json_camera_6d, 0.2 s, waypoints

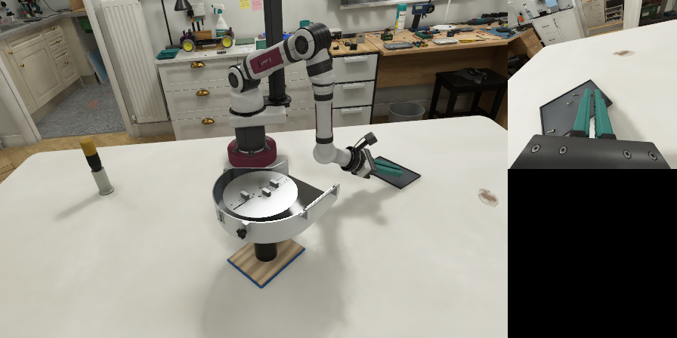R 412 6 954, 92 20 32, 6 77 -64, 6. Camera 613, -9 -83 -56
{"arm": {"position": [0.412, 0.006, 0.954], "rotation": [0.379, -0.610, -0.696, 0.056, 0.766, -0.641], "gripper": 0.006}}

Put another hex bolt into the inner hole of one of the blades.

{"arm": {"position": [0.397, 0.009, 0.932], "rotation": [0.383, -0.407, -0.829, -0.135, 0.863, -0.486], "gripper": 0.000}}
